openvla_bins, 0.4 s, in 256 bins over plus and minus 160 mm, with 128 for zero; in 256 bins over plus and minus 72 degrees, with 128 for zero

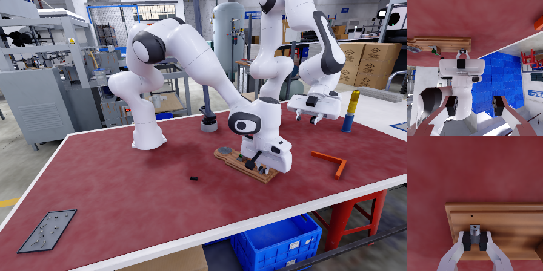R 234 133 810, 5 90 44, -69 -29 67, 11. L 426 -67 850, -54 80 -26, 72 27 -64, 49. Camera 519, -6 -90 -44

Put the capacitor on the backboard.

128 127 128 128 128 128 0 128 128 128 128 128 128 157
